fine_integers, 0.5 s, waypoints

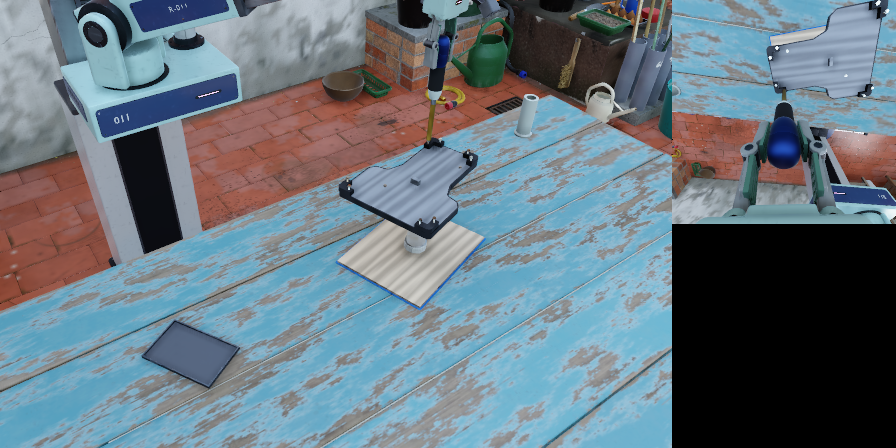R 569 444 395, -2 -1 -100, 18 -98 1, 34. Base. Camera 1347 -303 878, -64 42 -65, 55 83 0
56852,44448,39497,31187,2904,-400,3418,0,0,0

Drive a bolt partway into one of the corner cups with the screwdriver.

56951,44542,39132,31268,2916,-429,14,0,1,1
